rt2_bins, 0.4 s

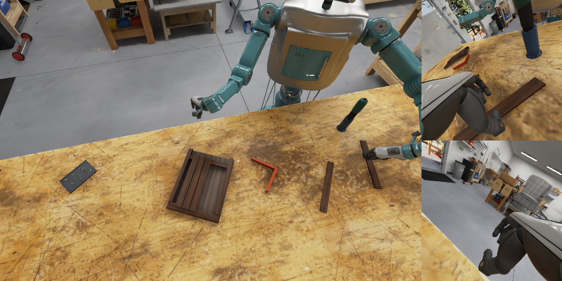R 525 -486 73, 4 -25 -97, -74 -66 14, 21, tips 16 22 106, 17 72 108, 7 44 74. L 500 407 31, -15 -4 -99, -22 98 -1, 23, tips 16 -21 107, 17 -73 108, 7 -43 74. Base. Camera 1207 -136 961, -51 -20 -84, -33 94 -3

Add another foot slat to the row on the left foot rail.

0 128 128 128 128 128 128 200 128 128 128 128 128 128 128 128 128 127 130 112 128 128 128 194 128 128 128 128 128 128 128 128 128 128 128 128
